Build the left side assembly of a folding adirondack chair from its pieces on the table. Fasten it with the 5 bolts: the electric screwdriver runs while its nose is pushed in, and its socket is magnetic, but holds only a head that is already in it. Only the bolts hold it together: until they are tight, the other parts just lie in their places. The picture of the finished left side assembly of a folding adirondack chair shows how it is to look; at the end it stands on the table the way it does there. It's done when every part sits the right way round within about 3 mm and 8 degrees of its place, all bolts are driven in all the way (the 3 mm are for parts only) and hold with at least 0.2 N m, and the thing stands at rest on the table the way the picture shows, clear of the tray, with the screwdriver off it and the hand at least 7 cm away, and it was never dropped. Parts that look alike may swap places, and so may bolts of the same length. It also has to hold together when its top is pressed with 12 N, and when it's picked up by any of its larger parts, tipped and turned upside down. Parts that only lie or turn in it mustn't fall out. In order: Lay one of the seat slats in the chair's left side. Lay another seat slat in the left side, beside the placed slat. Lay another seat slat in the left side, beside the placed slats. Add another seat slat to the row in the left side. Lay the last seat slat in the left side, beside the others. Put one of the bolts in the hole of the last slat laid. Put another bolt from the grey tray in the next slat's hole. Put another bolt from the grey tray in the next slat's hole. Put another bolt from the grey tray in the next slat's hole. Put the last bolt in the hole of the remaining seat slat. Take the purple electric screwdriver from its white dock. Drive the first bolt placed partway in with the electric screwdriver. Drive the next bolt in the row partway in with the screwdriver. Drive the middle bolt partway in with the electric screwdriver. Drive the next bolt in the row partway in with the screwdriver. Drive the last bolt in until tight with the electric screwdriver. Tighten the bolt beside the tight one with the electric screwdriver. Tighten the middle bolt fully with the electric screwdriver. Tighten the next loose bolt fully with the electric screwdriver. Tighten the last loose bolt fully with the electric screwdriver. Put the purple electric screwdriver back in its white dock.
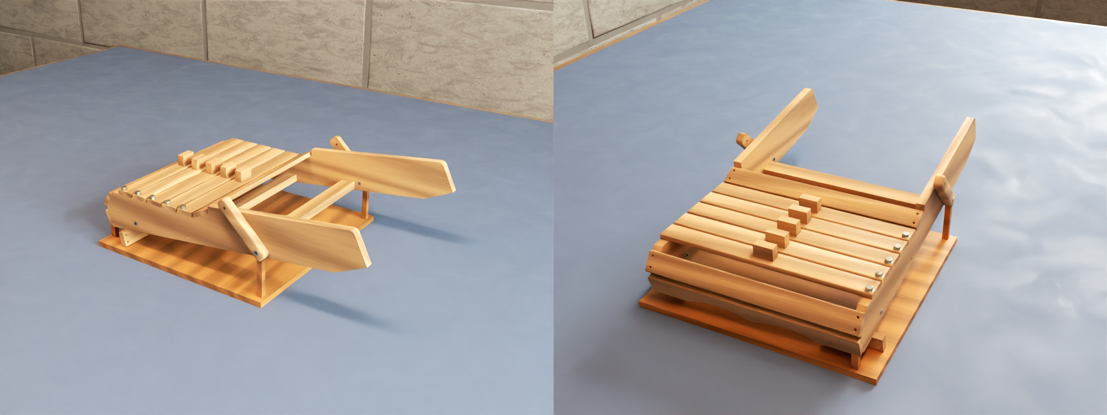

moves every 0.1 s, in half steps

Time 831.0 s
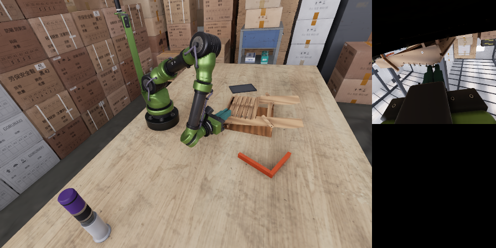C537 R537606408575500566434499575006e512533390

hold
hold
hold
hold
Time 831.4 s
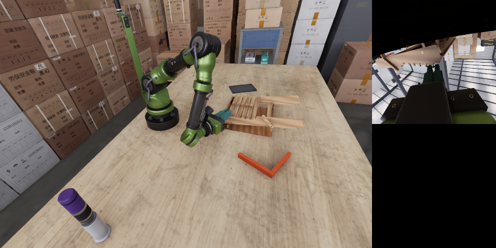C537 R537606408575500566434499575006e512533390

hold
R500500500500500500514
R500500500500500500507
hold
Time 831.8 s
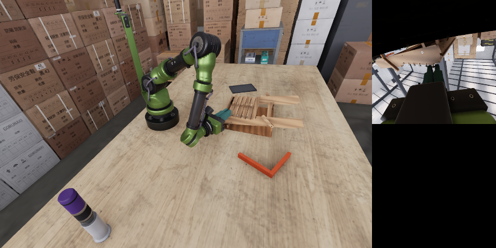C537 R537606408575500566434499575007e512533390

hold
hold
hold
R498498499
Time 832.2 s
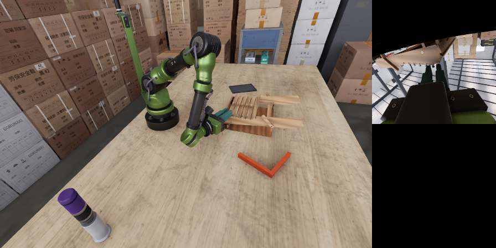C537 R537606408575500566434499575013e512533390

R496486495
R493470490
R487452483499500502500
R482440474498498503540
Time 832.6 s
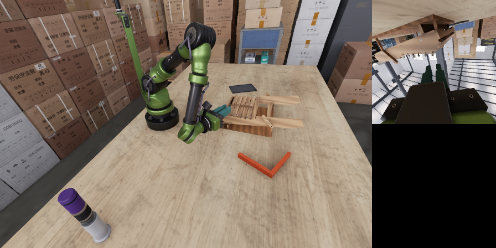C537 R534599405575502566434499575013e508527391

R472430460493498507540
R463430446488498513540e452434539
R455440436480496520540
R451452425476494527540
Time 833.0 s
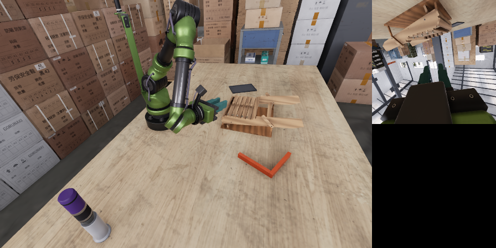C537 R525585392572519567432499574030e498514399

R446466414470494530540
R443482409465494534533
R441498408462494539500
R438510408458494541500e516508505
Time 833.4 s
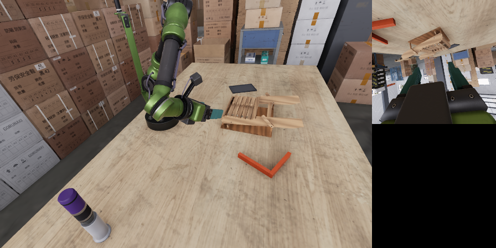C537 R513581373559554560429499571070e493509403

R431512408457494543500
R427512410457492543500
R429514414455492542500
R429514417453492540500e538526503
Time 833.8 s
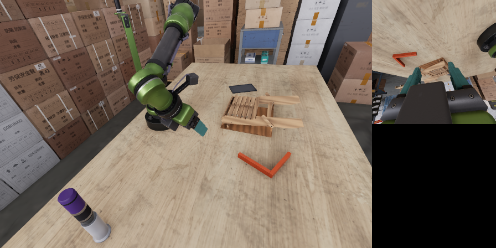C537 R497584354535586539426499568070e498512403

R424510418453492540500
R419508417455492539500
R418508416455494539500e541536495
R417506417452494539500
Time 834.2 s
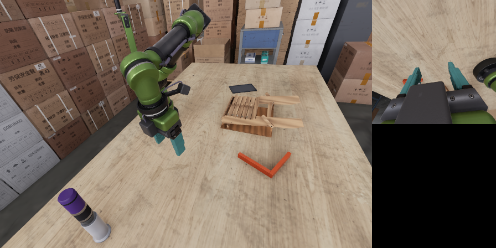C537 R479585336506600508424499565070e505518402

R417502420452492539500
R415498423452492539500e541542498
R406498425450492538500
R401496426451492536500
